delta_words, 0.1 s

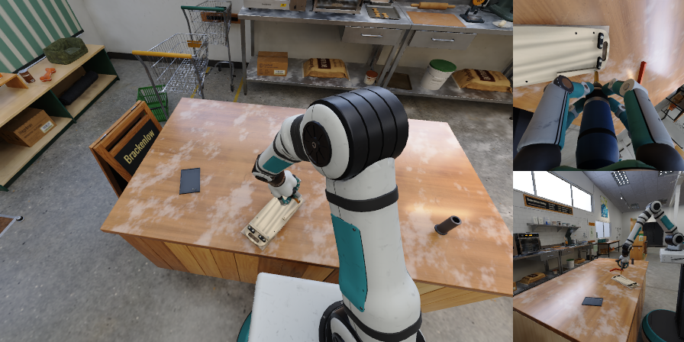R 137 746 482, 43 88 21, 90 -41 -13, 28, tips 0 -26 146, 21 -7 145, 11 16 146, -13 16 146, -23 -9 146. Base. Camera 900, 0 78 62, 100 0 0

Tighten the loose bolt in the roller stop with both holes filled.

R up 12 tipaway 0 close 15t498531479i463508472m479470472r522469470l540511468 B500500500
